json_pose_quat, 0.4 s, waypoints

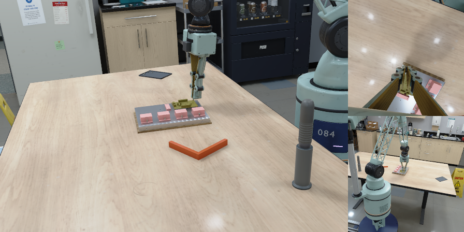R 177 -501 62, 4 -8 -100, 64 77 -4, 5. Base. Camera 1488 57 550, -83 -42 -38, -43 90 -6
{"arm": {"position": [0.177, -0.501, 0.062], "rotation": [0.034, 0.338, 0.940, -0.032], "gripper": 0.005}, "base": [0.000, 0.000, 0.000]}

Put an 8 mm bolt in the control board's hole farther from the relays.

{"arm": {"position": [0.178, -0.502, 0.062], "rotation": [0.035, 0.338, 0.940, -0.031], "gripper": 0.000}}
